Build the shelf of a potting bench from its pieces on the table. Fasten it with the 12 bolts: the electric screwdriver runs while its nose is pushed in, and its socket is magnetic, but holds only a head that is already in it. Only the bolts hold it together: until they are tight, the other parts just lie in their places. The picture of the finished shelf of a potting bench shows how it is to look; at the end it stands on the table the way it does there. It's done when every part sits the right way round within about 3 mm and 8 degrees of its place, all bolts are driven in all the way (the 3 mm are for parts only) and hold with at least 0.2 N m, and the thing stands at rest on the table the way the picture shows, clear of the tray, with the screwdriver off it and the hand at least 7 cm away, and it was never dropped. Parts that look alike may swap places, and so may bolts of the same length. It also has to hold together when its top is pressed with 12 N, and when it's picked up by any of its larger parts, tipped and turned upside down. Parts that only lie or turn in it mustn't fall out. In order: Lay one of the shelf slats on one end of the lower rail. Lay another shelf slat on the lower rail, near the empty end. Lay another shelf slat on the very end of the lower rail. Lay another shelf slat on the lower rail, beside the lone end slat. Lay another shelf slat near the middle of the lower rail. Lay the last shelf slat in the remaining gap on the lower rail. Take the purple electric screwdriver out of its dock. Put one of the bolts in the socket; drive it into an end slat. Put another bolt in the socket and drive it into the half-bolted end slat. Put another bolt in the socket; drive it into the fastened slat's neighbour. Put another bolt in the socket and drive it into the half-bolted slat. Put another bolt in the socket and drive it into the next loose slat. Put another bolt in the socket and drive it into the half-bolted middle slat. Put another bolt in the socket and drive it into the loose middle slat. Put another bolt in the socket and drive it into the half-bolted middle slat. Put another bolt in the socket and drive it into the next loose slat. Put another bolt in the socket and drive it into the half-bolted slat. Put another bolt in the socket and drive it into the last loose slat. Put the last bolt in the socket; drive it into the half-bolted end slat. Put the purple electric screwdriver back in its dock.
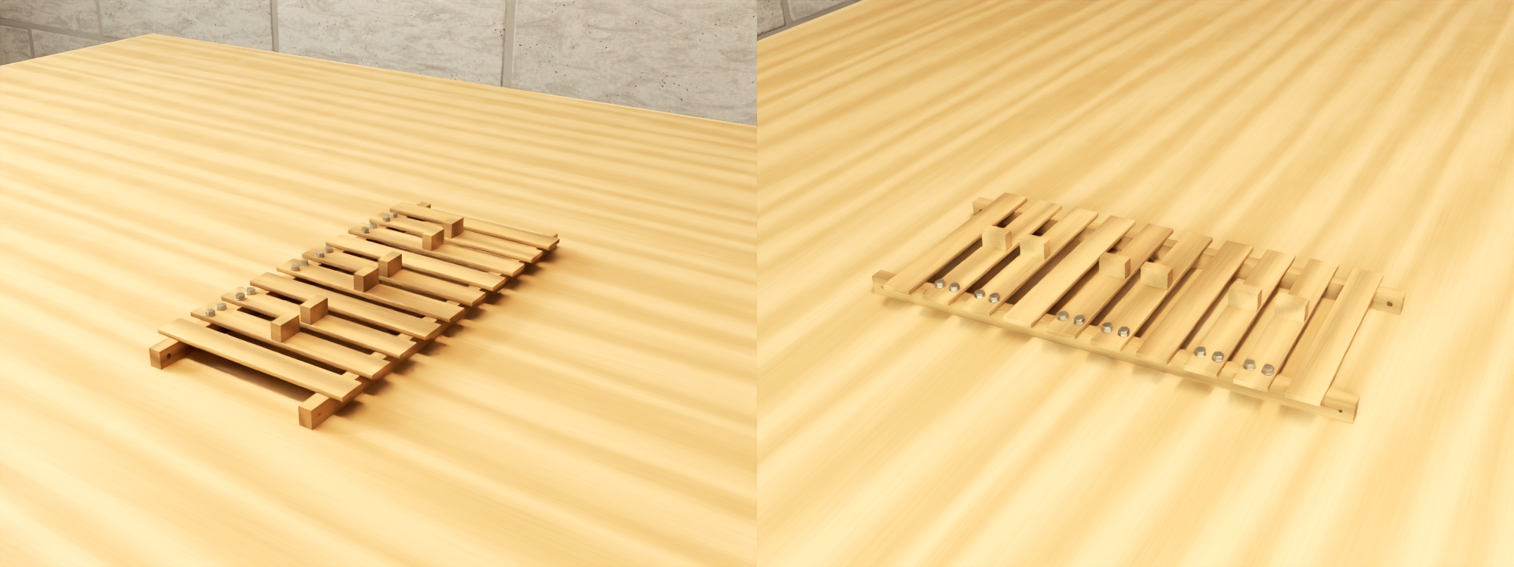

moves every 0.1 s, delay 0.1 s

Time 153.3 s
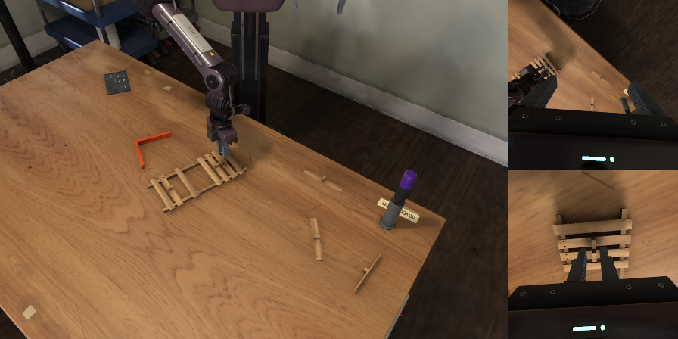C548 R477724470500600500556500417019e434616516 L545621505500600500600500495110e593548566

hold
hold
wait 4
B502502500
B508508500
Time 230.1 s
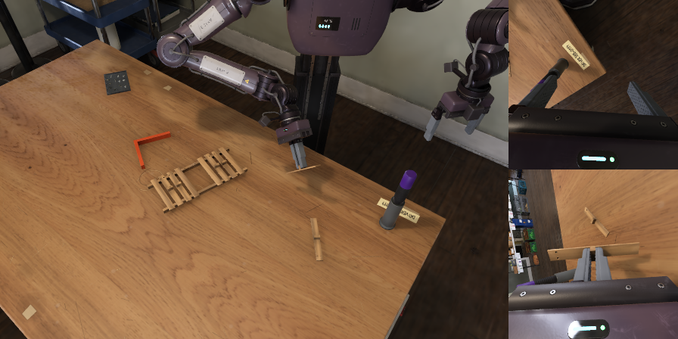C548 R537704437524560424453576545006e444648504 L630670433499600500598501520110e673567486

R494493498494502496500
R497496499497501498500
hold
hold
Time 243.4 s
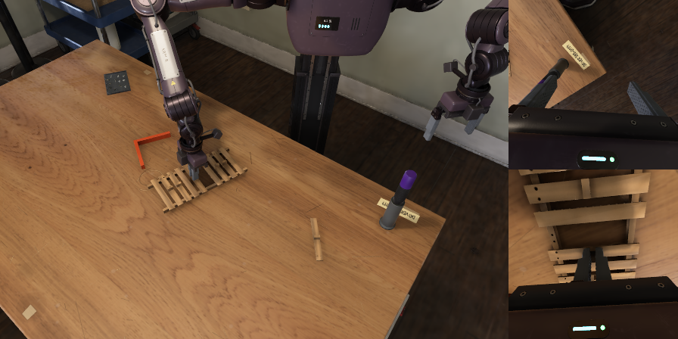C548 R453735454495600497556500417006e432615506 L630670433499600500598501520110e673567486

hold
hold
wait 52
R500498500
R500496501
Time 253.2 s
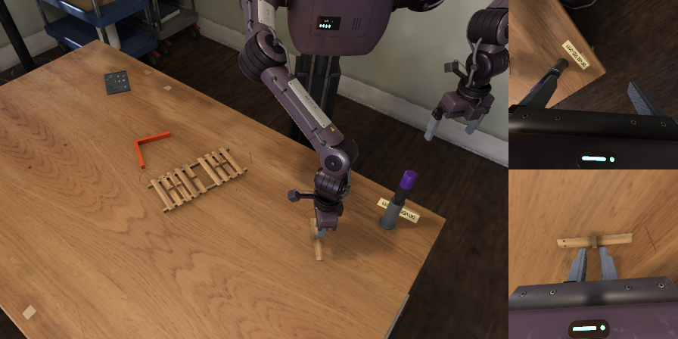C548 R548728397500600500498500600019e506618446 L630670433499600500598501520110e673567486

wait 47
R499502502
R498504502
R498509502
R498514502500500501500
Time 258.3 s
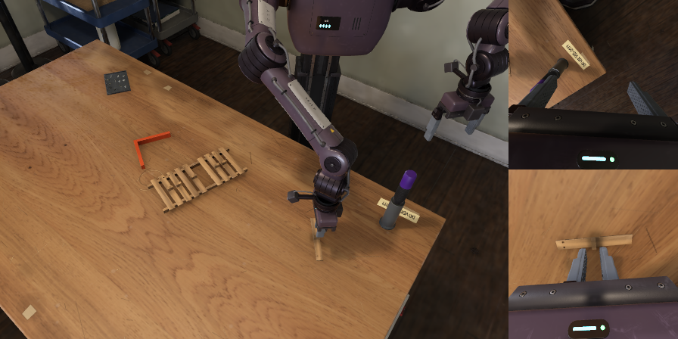C548 R548729397501600500498500600019e506619446 L630670433499600500598501520110e673567486

R498516503
R499513502
R499510501
R499508501
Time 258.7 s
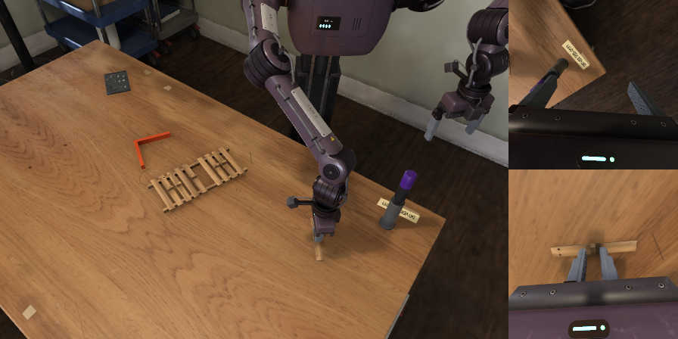C548 R548736398500600500498500600019e509624447 L630670433499600500598501520110e673567486

R499506502
R499503502e502509502
hold
hold
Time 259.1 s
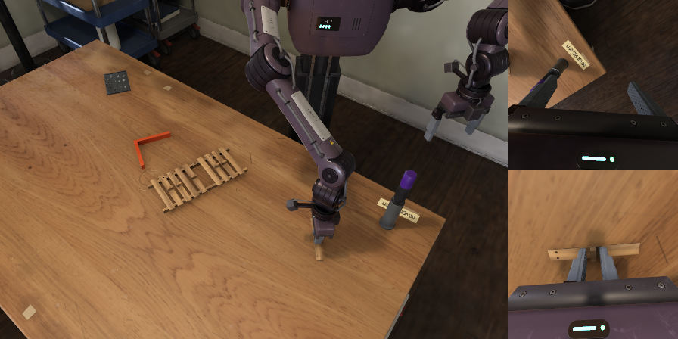C548 R548738398500600500498500600019e510627448 L630670433499600500598501520110e673567486

R499499502
R499500502500500500480
hold
hold
hold
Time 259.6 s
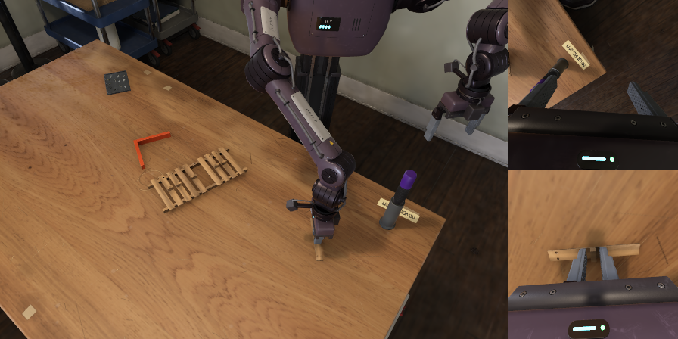C548 R548739398500600500498500600019e510627448 L630670433499600500598501520110e673567486

hold
hold
hold
hold
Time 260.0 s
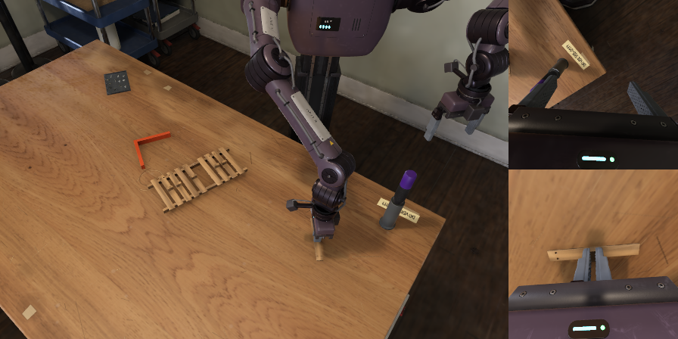C548 R548739398499600500498500600006e510627448 L630670433499600500598501520110e673568486

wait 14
R499496501
R498491502
R495484504500503500500
R491479506500506500500
R483479512500513500500
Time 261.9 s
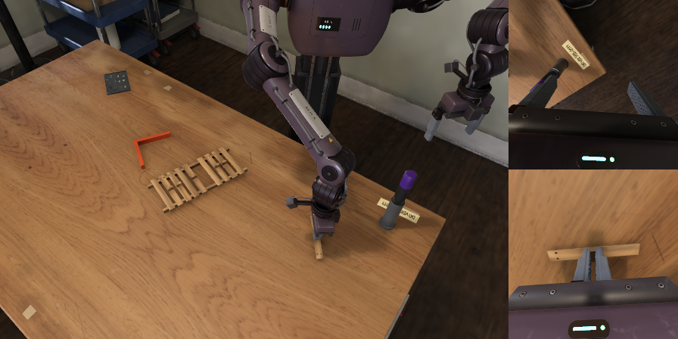C548 R547735398499600500500500600006e507625447 L630670433499600500598501520110e673568486

R473482518500521500500
R468487521500525499500
R467491522500526499500
R467494523500527500500e463498511
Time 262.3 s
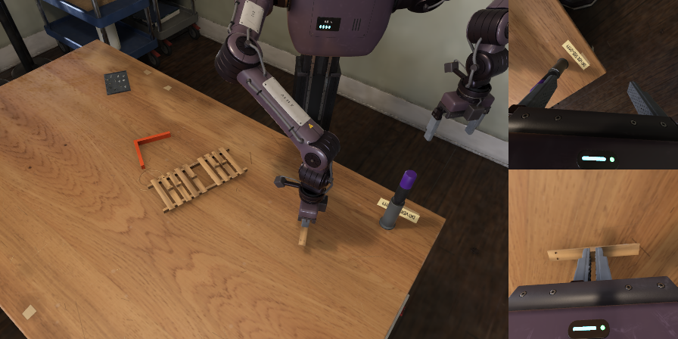C548 R537727405500600500528500596006e489620448 L630670433499600500598501520110e673568486

R468495522501527500500
R468496522501527500500
R466497523500527500500
R466497523500527500500
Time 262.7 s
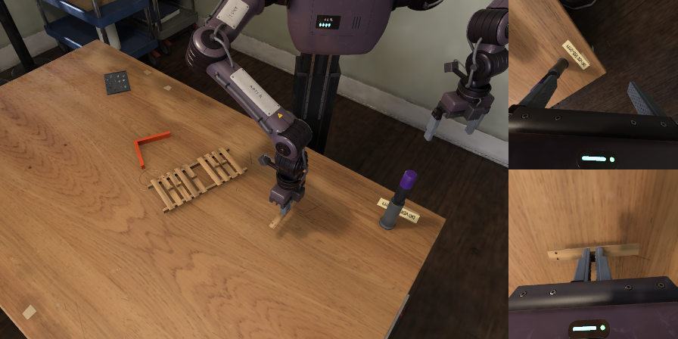C548 R523725414500600500564500577006e472620455 L630670433499600500598501520110e673567486

R467498523500527500500
R467498522500527500500e471498521
R467498522500526500500
R468498522500526500500
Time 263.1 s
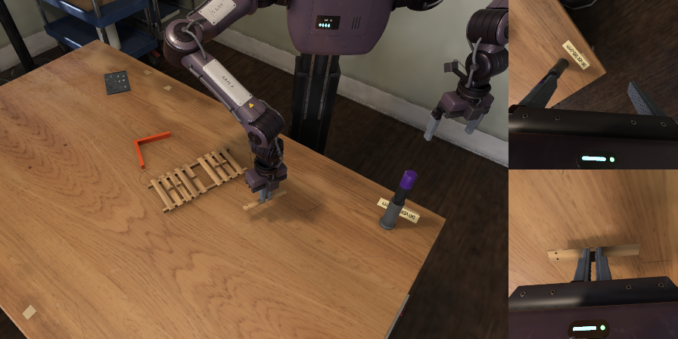C548 R508724424500600500590500544006e457620465 L630670433499600500598501520110e673567486

R467498522500527500500
R467499523500527500500
R467500523501527500500
R467500523501527500500
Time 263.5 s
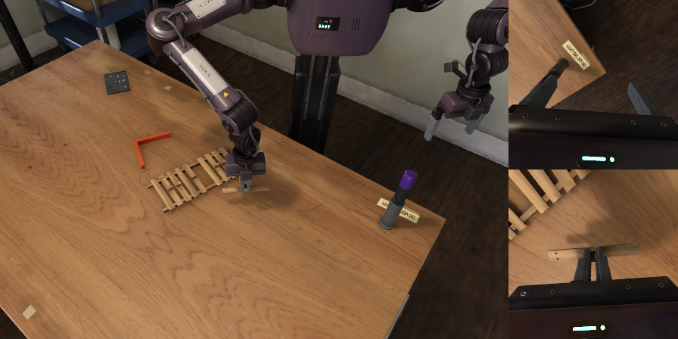C548 R494724434500600500600500504006e445619478 L630670433499600500598501520110e673567486

R468500523500527500500
R468500522500527500500
R468500522500526500500
R468500522500526500500
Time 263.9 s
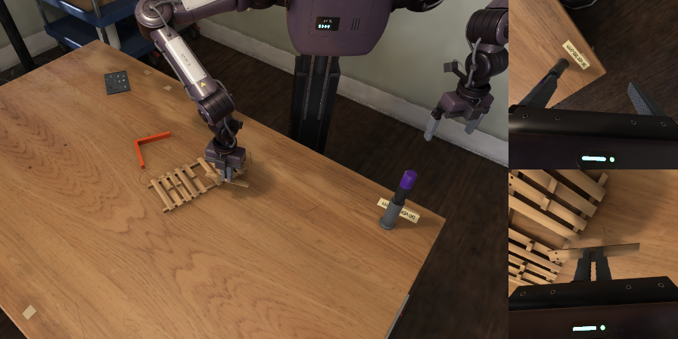C548 R479724444500600500593500463006e437618492 L630670433499600500598501520110e673567486

R468501521500527500500
R470503520500525500500
R474504518500521500500
R481506515500516501500
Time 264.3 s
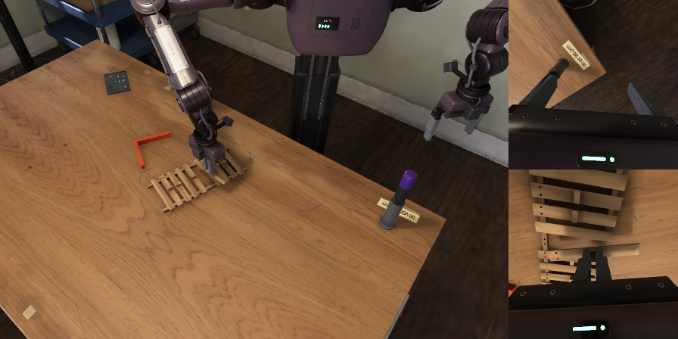C548 R465725453500600500571500429006e432615506 L630670433499600500598501520110e673567486

R487509510500511501500
R493509506500506500500
R497507503499503500500
R500504501
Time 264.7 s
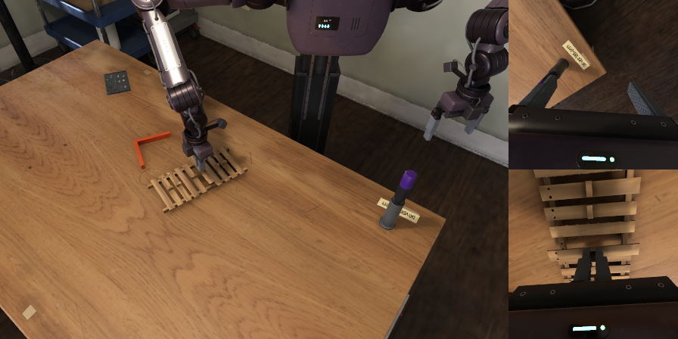C548 R459729458500600500557500418006e432615511 L630670433499600500598501520110e673567486

R501501501500500500500
R501500501
hold
hold
hold
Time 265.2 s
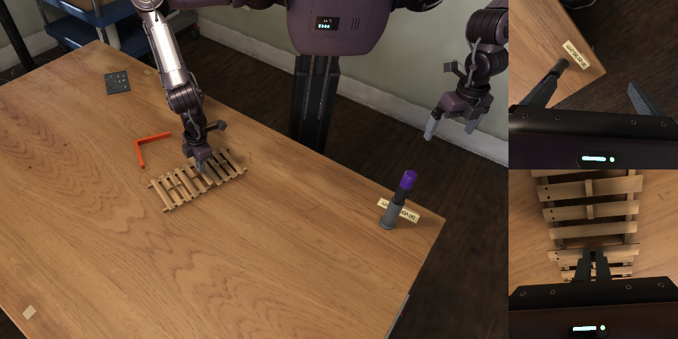C548 R459730458500600500556500417006e432615511 L630670433499600500598501520110e673567486

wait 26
R500500501
R501502501499500501500
R502505501499500502500
R502507500499500502500
R501508500499500502500
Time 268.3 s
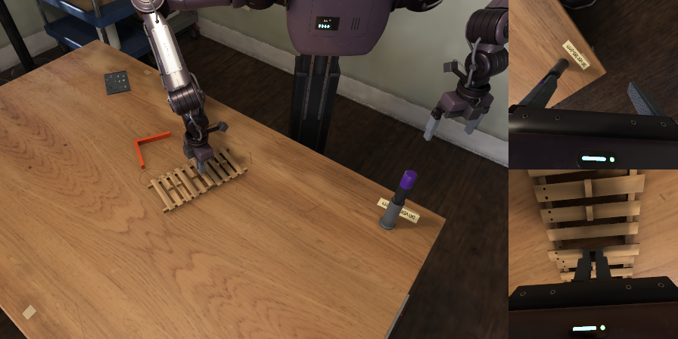C548 R459732458498600499556500417006e432616510 L630670433499600500598501520110e673567486

R500507501
R501505501
R501504501
hold
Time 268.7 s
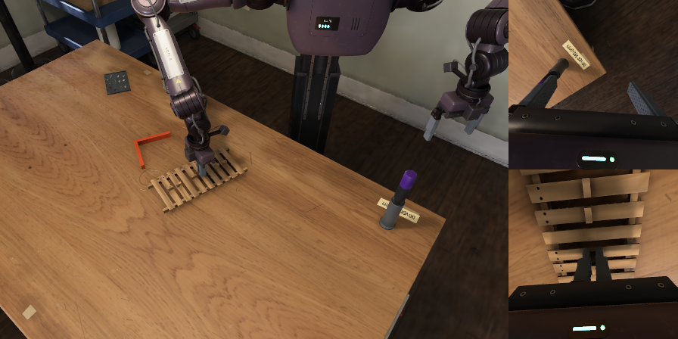C548 R459735458497600498556500417006e432617508 L630670433499600500598501520110e673567486

R501501501
hold
R500500501500500500514
hold
hold
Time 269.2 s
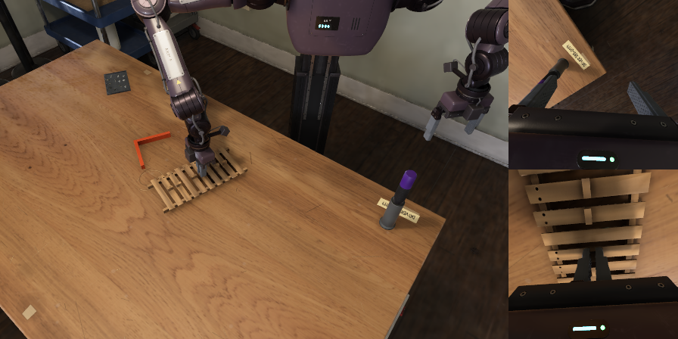C548 R459735458497600498556500417006e432617508 L630670433499600500598501520110e673567486

hold
hold
hold
hold
R501499501
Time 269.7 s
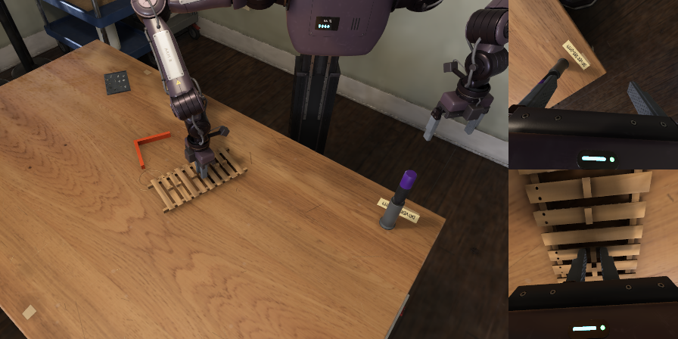C548 R459736458497600498556500417020e432617508 L630670433499600500598501520110e673567486

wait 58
R500498501
R500496501
R500493501
R501489501
R501488501
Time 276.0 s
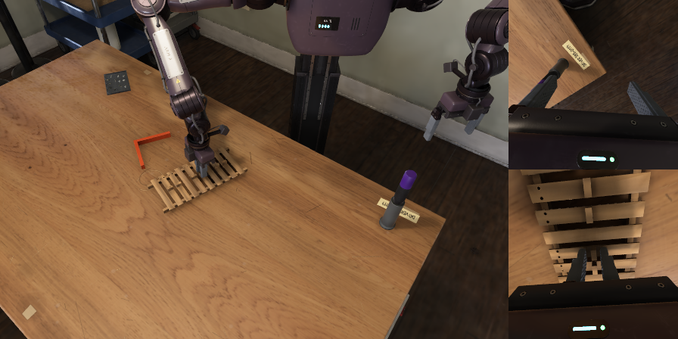C548 R459734458497600498556500417020e432617509 L630670433499600500598501520110e673567486

R500489501
R500489501
R500484501
R497480502500501500500
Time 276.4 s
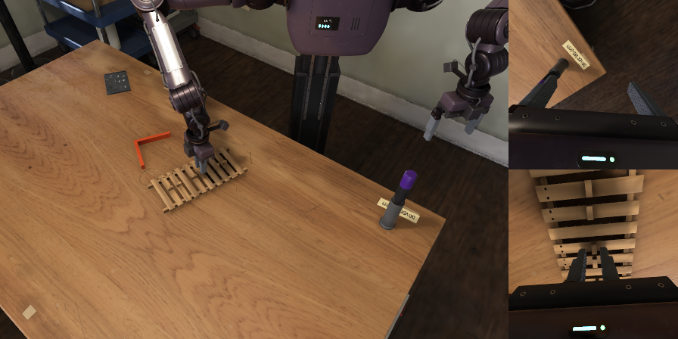C548 R459729458497600498556500417020e432615511 L630670433499600500598501520110e673567486

R489480502500503499500
R484485501501505498500
R484492501501505498500
R486497500501504499500
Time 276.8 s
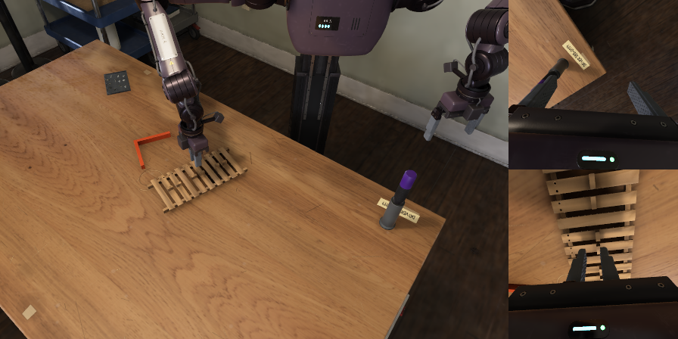C548 R455721458498600499553500415020e431612517 L630670433499600500598501520110e673567486

R491499501501503499500
R496500501
hold
R500499502
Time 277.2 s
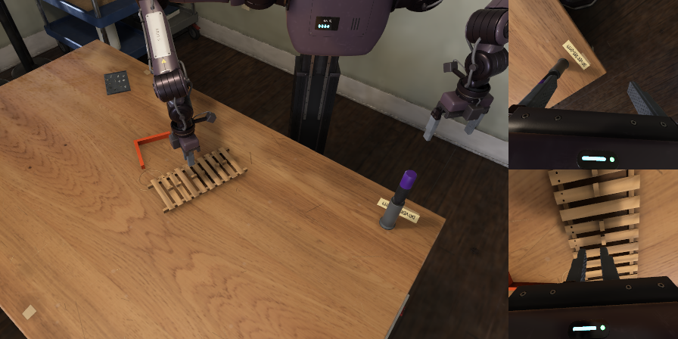C548 R450721458500600500549500413020e431612518 L630670433499600500598501520110e673567486

hold
hold
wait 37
L501498501
L501496501
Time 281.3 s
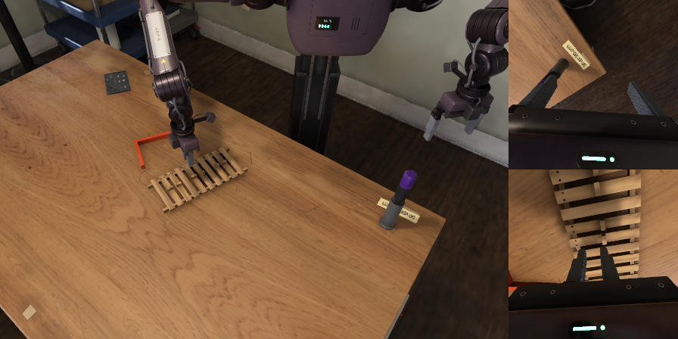C548 R450721458500600500549500413020e431612518 L630670433499600500598501520110e673567486

L501492501
L501486501
L501481502
L501478501
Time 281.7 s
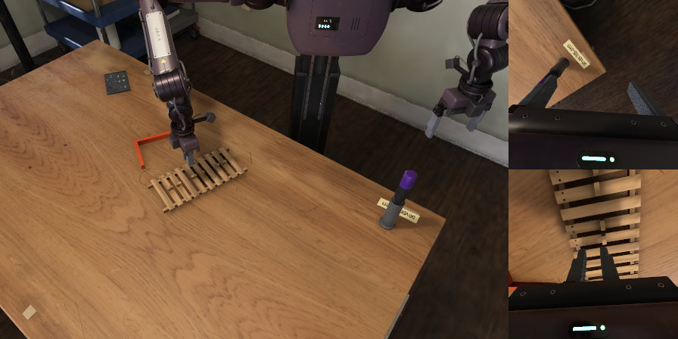C548 R450721458500600500549500413020e431612518 L630666433499600500598501520110e673566488

L501479502
L500482501
L501486501
L501491501
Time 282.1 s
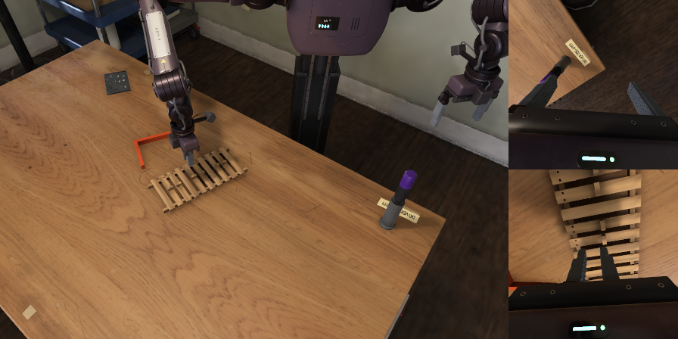C548 R450721458500600500549500413020e431612518 L630657433499600500598501520110e673564491

L501495501
L501498501
hold
hold
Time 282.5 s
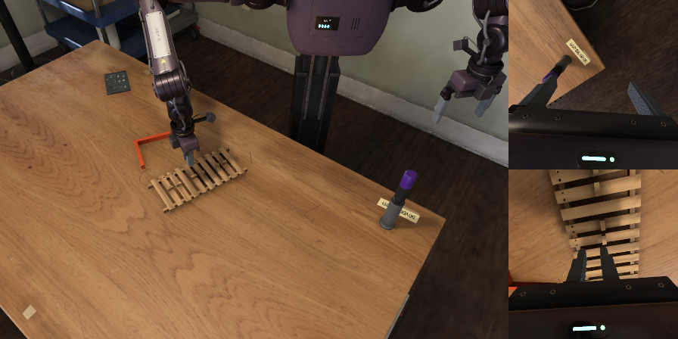C548 R450721458500600500549500413020e431612518 L630655433499600500598501520110e673563492

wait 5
L502499501
L504498501499500500500
L506498501
L509497501499501501500
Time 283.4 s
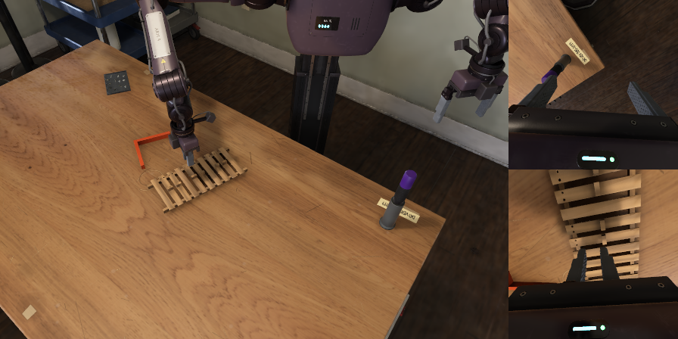C548 R450721458500600500549500413020e431612518 L631654433500600499598501520110e673563493

L511497500499502501500e503500508
L513497501498503501500
L514496501498503501500
L515496502498503502500e505502512
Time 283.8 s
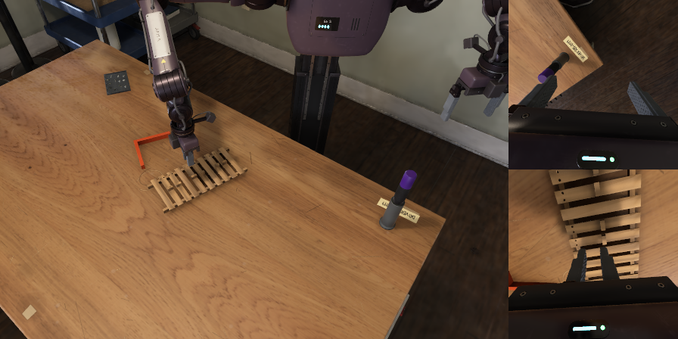C548 R450721458500600500549500413020e431612518 L635653433498600497599503517110e675564497

L516496502498504502500
L517496503497505502500
L517497504497505503500e509507516
L517499505497506503500
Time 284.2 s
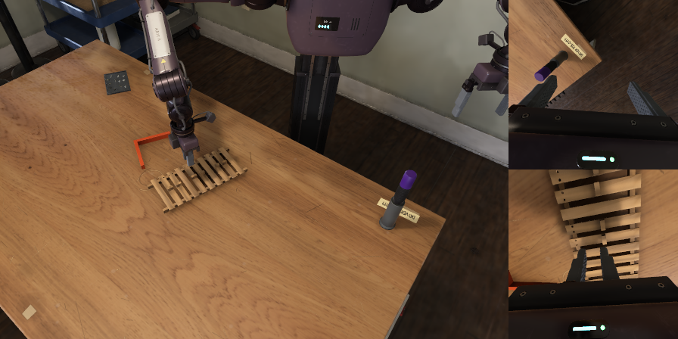C548 R450721458500600500549500413020e431612518 L642652433494600494599507510110e679567503

L517500505497507503500e508509516
L515501505496509504500
L512502505496510505500
L510504505496510505500
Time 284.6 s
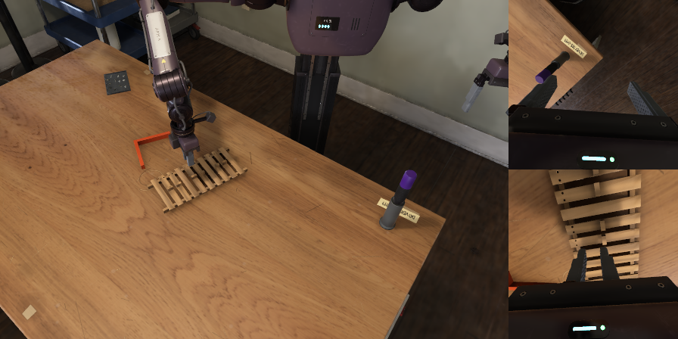C548 R450721458500600500549500413020e431612518 L649652435487599489599513497110e684572511

L508505505495512505500
L504506504495514506500
L500508504494515506500e509522509
L496510503494516506500e510527506
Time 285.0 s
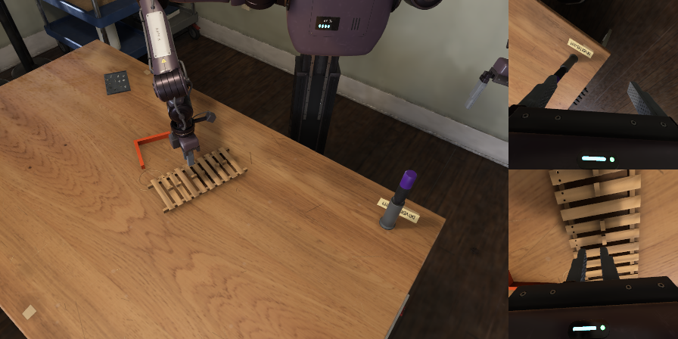C548 R450721458500600500549500413020e431612518 L651654436475596486595521477110e688579518

L492510502493518506500e508528503
L489511501492519506500e508528500
L484510500492521505500e507528496
L480510498491523505500e505527492
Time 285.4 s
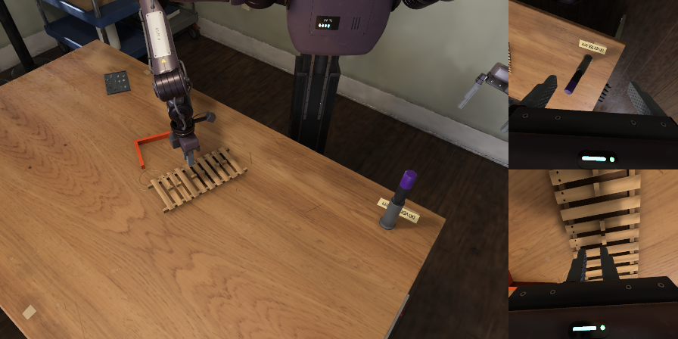C548 R450721458500600500549500413020e431611518 L647659436462591484582525449110e691591521

L477510498490524505500e505528489
L475507497489525504500e504524486
L472507496489526503500
L472507497489527503500
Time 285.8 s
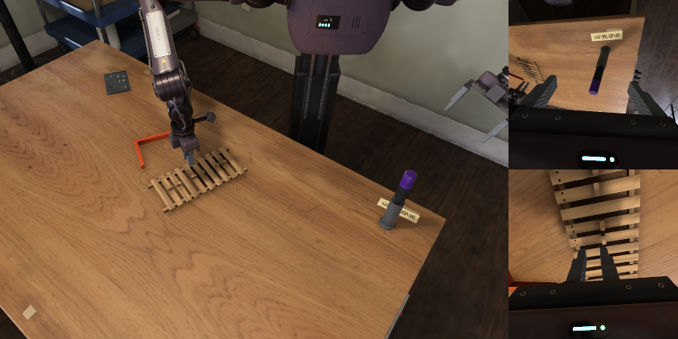C548 R450721458500600500549500413020e431611517 L636663435451586488555520419110e693602516

L471503497487528502500
L471503498487528501500
L473502498487529500500e497511474
Re500501499 L475501498487529499500e496503474
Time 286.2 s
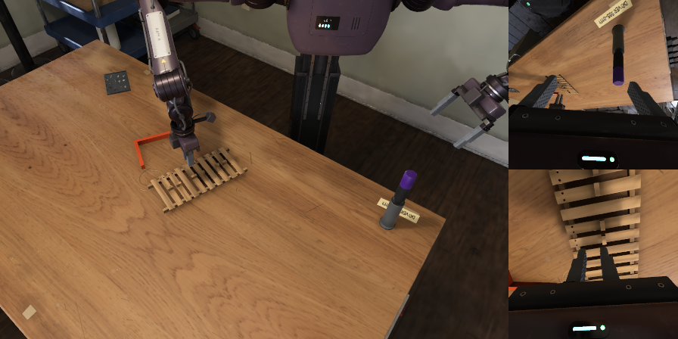C548 R450721458500600500549500413020e431611518 L624665433444583494515504401110e693609507

L477501499487528498500
L477499500485532497500e494495471
Re500500498 L482498500486530496500e493488473
L488501500488527495500e493487476
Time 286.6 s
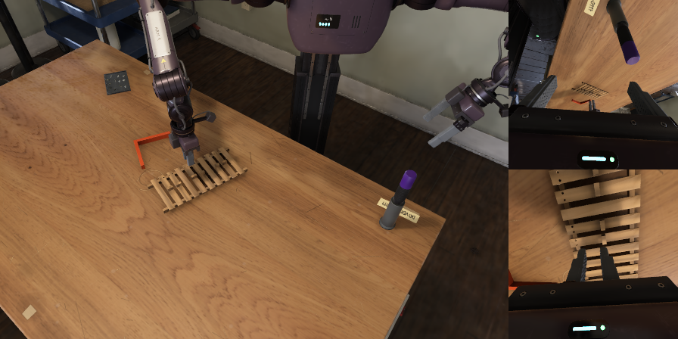C548 R450720458500600500549500413020e431610517 L614666433446584502471484405110e691609496

Re500505501 L491498500488528494500e492485477
L495499500489526493500e491482479
L500499499489525492500e491482482
L503498499490524492500e491478485
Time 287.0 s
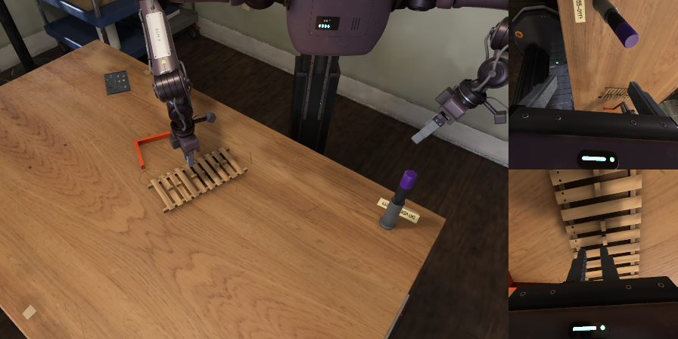C548 R450721458500600500549500413020e431612518 L610666432456590507435474429110e687604487

L506499499492522492500e490479488
Re500501498 L509497498493520492500e490479490
L511496497493519492500e491478491
L513496496493517492500e491477494
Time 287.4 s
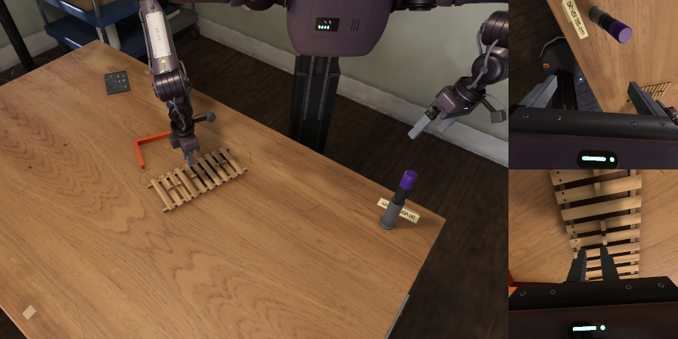C548 R450721458500600500549500413020e431612518 L613665431470595507413476458110e684594482

L515496496494515492500e491479496
L516494497495514492500e491480497
L516494497496513492500e491481498
L516494497497512492500e491482499
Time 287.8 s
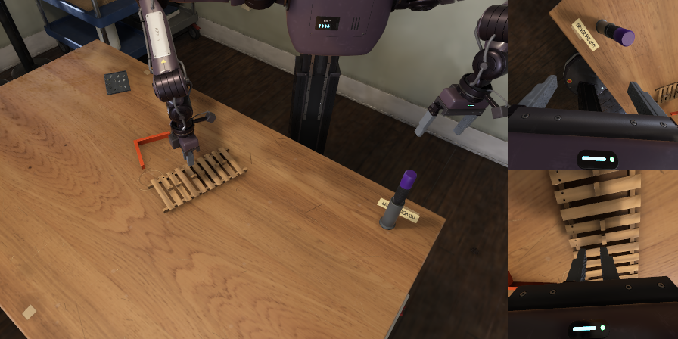C548 R450721458500600500549500413020e431612518 L620663429483599504403484481110e680585481

L515493497497510493500e492484500
L515493498497508494500
L514494499498507495500e495487501
L512495499499506495500
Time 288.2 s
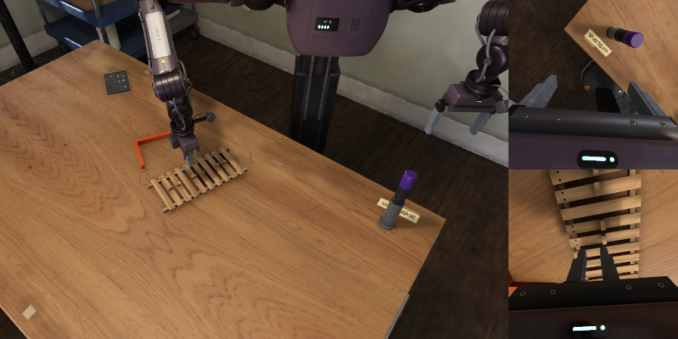C548 R450721458500600500549500413020e431612518 L626661427494600502400494496110e678579482

L510495499499505496500e494490500
L508497500499503497500
L505497501499502498500
L503498501
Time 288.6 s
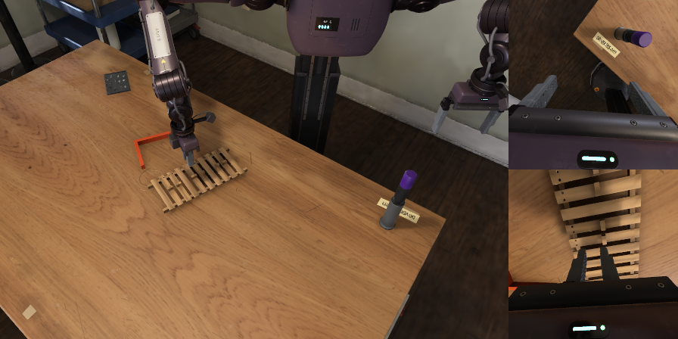C548 R450721458500600500549500413020e431612518 L630659426499600500400499503110e676575483

L502499501
hold
hold
hold
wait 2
